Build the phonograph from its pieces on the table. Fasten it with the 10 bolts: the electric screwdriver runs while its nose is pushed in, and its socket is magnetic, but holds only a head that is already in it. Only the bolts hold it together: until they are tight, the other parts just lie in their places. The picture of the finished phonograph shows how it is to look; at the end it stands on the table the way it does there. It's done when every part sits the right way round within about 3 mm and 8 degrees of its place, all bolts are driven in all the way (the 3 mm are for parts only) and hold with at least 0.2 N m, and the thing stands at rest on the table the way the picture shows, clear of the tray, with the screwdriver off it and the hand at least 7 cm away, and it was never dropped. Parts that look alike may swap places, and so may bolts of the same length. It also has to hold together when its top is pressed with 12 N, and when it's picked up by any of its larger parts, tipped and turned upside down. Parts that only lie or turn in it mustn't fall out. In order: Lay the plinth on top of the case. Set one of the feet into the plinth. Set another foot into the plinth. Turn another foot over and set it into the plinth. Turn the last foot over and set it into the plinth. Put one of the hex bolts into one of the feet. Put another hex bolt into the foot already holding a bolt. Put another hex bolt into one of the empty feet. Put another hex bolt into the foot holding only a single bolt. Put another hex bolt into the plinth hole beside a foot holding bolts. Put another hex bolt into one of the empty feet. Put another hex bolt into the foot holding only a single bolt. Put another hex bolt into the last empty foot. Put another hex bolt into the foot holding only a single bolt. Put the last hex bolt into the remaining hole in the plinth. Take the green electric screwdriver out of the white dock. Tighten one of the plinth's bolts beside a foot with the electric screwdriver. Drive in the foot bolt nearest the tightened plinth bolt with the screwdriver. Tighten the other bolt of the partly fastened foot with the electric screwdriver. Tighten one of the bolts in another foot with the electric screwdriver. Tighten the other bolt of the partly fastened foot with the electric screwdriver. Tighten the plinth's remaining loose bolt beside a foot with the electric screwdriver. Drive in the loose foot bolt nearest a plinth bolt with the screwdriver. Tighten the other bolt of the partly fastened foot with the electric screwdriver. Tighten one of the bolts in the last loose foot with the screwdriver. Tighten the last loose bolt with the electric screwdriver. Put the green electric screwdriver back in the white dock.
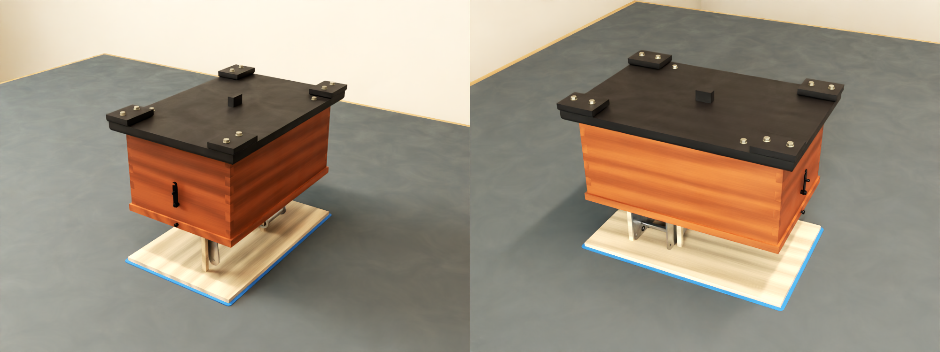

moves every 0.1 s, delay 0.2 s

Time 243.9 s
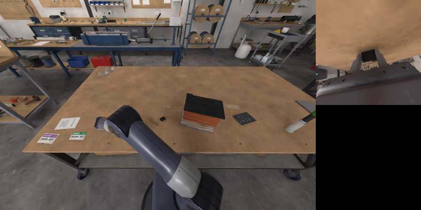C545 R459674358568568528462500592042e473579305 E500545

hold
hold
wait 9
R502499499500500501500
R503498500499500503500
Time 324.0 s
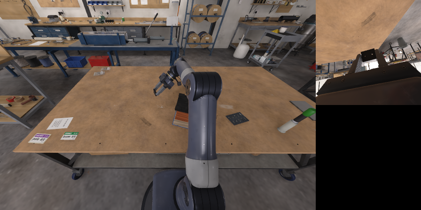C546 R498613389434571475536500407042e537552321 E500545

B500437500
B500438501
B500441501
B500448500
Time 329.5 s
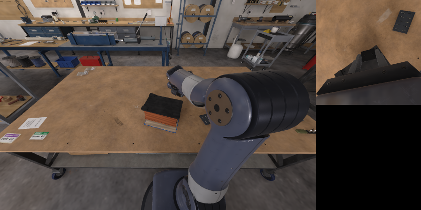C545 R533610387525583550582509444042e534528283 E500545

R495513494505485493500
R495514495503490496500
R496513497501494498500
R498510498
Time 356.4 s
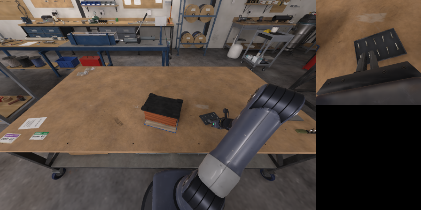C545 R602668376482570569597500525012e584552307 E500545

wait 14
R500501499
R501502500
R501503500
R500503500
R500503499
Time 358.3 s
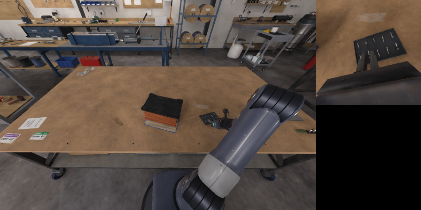C545 R602669376482570569597500525012e584553307 E500545

R500503499
R500503499
R499503500
R500499500
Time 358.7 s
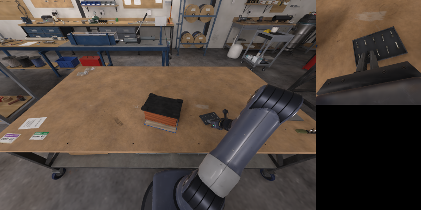C545 R602670376482570569597500525012e585554308 E500545

hold
hold
R499500499
hold
hold
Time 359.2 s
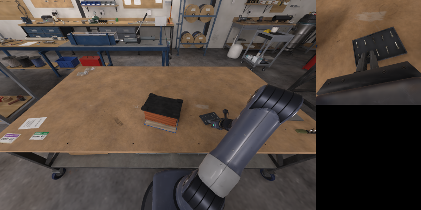C545 R602670376482570569597500525012e585554308 E500545

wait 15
R500499500500500500488
hold
hold
hold
hold
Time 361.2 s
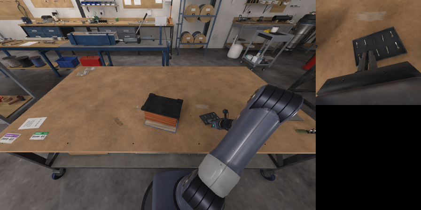C545 R602670376482570569597500525006e585554308 E500545

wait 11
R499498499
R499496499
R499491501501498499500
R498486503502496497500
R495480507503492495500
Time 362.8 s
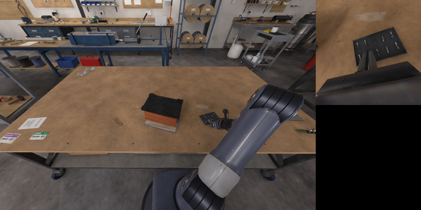C545 R602669376482570569597500525006e584553307 E500545

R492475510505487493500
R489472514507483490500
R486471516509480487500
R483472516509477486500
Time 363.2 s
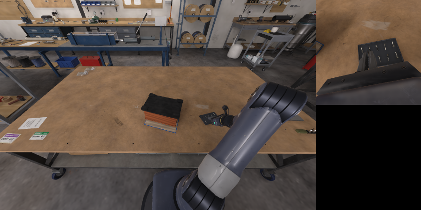C545 R600661379478568570592491537007e581549305 E500545

R482472515510476485500
R482474512510476485500
R482475510510476485500
R481476509510476485500
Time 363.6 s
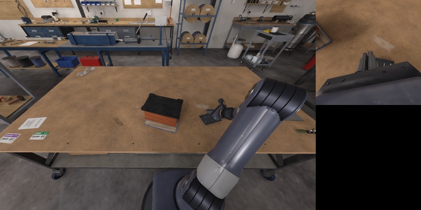C545 R594649386469564570571466562006e576545304 E500545

R480477509510476485500
R481479507511477485500
R481479506511477485500
R481480504511476485500
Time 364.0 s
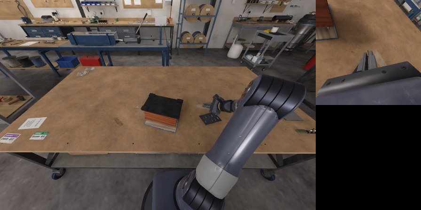C545 R585638390459563566534443575006e571543303 E500545

R481481504511476485500
R480482503511477486500
R480483502511477486500
R481485501511477486500
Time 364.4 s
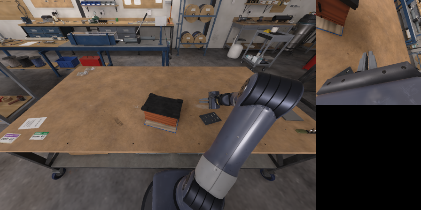C545 R577630393451563561492428569006e567540303 E500545

R482486500512476486500
R482487499512476487500
R483488498512476487500
R483489498512476487500
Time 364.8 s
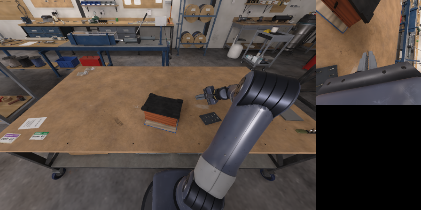C545 R569623394445564553454424546006e563539302 E500545

R484490497513476487500
R484491497513476488500
R483491497513476488500
R483492497512475488500
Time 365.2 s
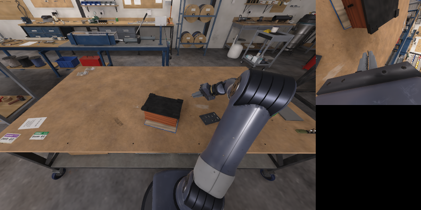C545 R561618393440567544429430510006e560538302 E500545

R484493496512475489500
R484495496513475490500
R485495496514475491500
R485495496513475491500
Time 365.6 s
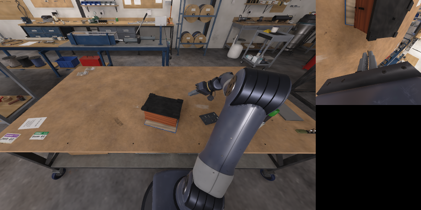C545 R554615392438571534421446469006e557537303 E500545

R485496495513475491500
R486498495513475492500
R486499495514474492500
R487500496513475493500
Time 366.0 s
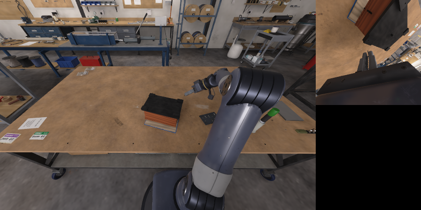C545 R547613390437574525435467432006e554537303 E500545

R487501496513475494500
R489504496511478495500
R491507497509482496500
R494510498507487498500
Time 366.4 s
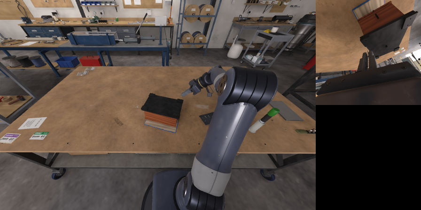C545 R541613389438577516465490407006e552537305 E500545

R496511498505491499500
R498509498502496499500
R499506499
R500503499
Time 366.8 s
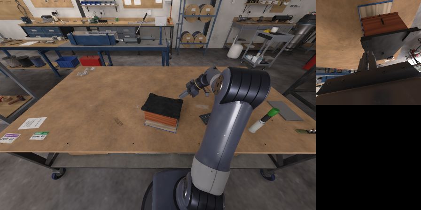C545 R536619390438578509488502401006e551540309 E500545

R500501499
hold
hold
hold
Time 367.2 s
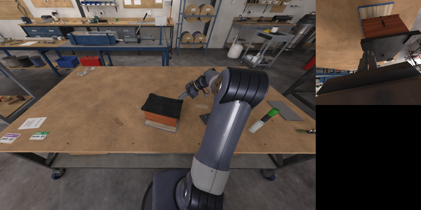C545 R537619388438578510486502401006e551539308 E500545

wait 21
R501500499
R502501499
R502502500
R501503500
R501504499
R500504499
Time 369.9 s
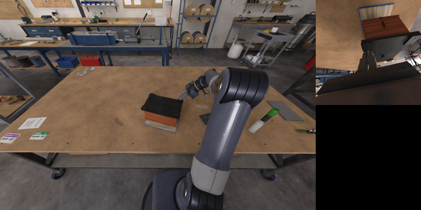C545 R538620388438578510486502401006e552539308 E500545

R500503499
R500501499
hold
hold
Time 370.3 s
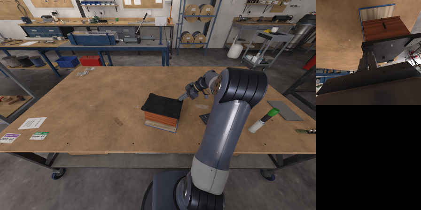C545 R538622388438578510486502401006e552539309 E500545

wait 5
R500500499501499500515
R500500499501499500504
R500499499500500500500
hold
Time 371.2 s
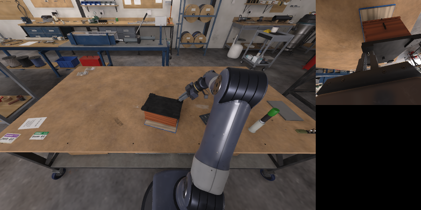C545 R538622388438578510487503401017e552539309 E500545

hold
hold
hold
hold
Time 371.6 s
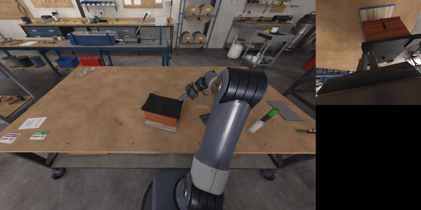C545 R538622388438578510487503401010e552539309 E500545

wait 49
R501499500
R501497500
R502493499
R504488499499502500500
R506485499498504501500
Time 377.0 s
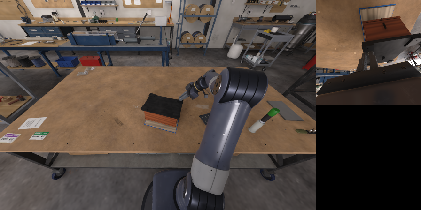C545 R538621388438578510487503401010e552539309 E500545

R508484500496508501500
R510484500493513502500
R512486500491518503500
R514488501489522504505
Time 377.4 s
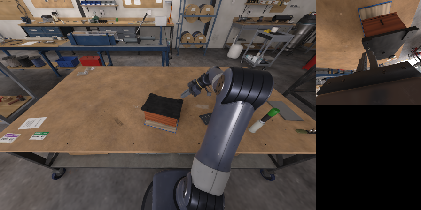C545 R541615388439578512477498403010e552538306 E500545

R514491502488524505500
R515493502487525506500
R514494501487525507497
R515495501487525507500
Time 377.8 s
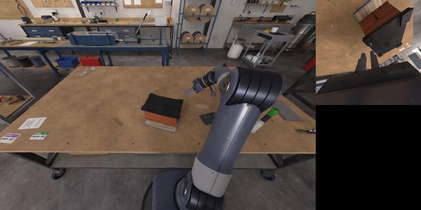C545 R547610389439576520447479418015e554537303 E500545

R514497502487525507500
R515499502487525508500
R515500502487525509500
R515500502487525510500
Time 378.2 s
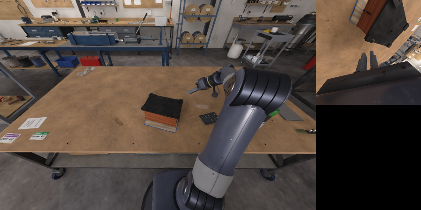C545 R554609390440575528425458450012e555536301 E500545

R514502501487524510500
R515504501487524510500
R516505501488524511500
R516505501488524511500
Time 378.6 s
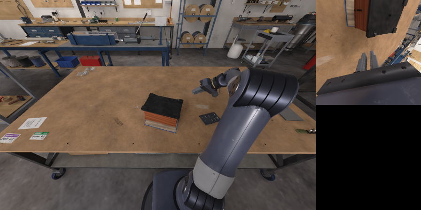C545 R560610391440572536421440490012e558536300 E500545

R516506501488524511500
R516509501487524512500
R516510501488523513500
R516511500489523513500
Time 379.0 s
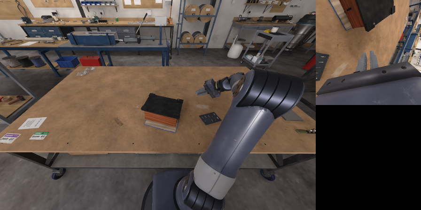C545 R568613391443569544437429530012e560537300 E500545

R518513499489524513500
R517514499488523513500
R518515499488524514500
R517517499489523513500
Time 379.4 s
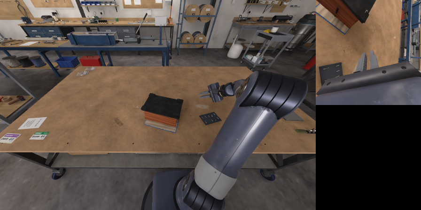C545 R575618392446566552468427560012e564538300 E500545

R517519498490523513500
R518520496489523514500
R519521495489523515500
R519523494490523514500
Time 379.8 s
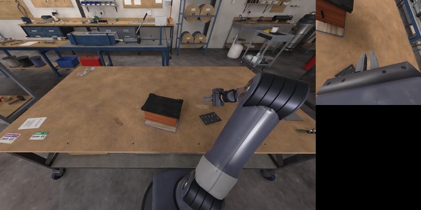C545 R583626391452565559508436577012e568540301 E500545

R519524492490523514500
R518525490490523514500
R518527489489524515500
R517528488489523514500
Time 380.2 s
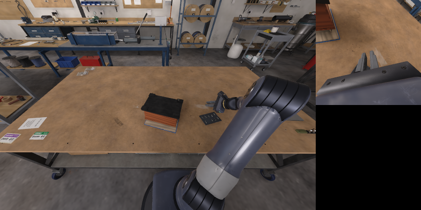C545 R591637388459565564549456575012e573543302 E500545

R516530486490523514500
R515531485490523513500
R513531486491521512500
R509529487492517510500
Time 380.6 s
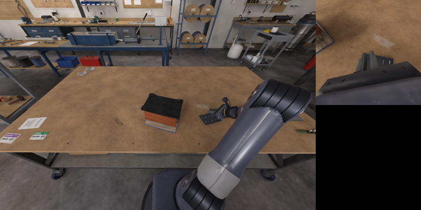C545 R599650383468567567580481557012e578546303 E500545

R507524488494513507500
R504518491496509505500
R503511495498505502500
R501505498
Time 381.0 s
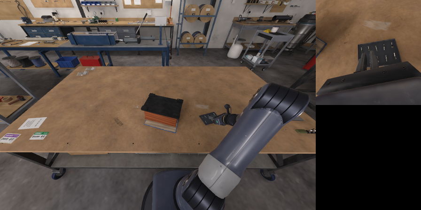C545 R603662377474570567593499538012e583551305 E500545

R500502499500500500500
hold
R500499500
hold
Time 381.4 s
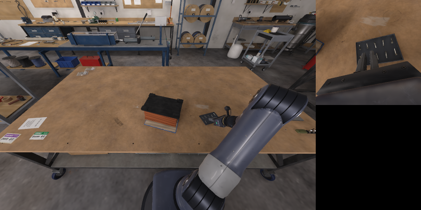C545 R603664377475570567594500535012e584552306 E500545

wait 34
R499500501
R498502505
R496504510
R493506516
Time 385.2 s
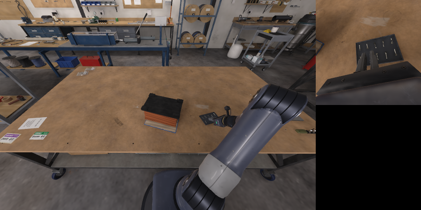C545 R603664377475570567594500535012e584552306 E500545

R491507519
R493505515
R495503509
R497501503
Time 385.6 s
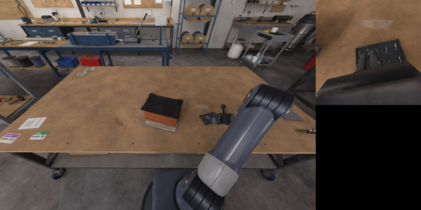C545 R600667384475570567594500535012e583555310 E500545

hold
hold
hold
hold
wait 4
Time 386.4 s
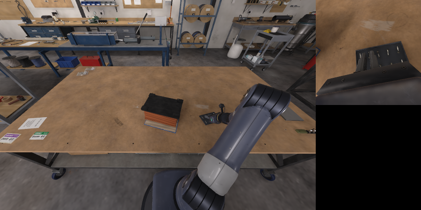C545 R599668386475570567594500535012e583556312 E500545

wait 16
R500501499
R500502499
R500503499
R499502500
R499502500
R500503499
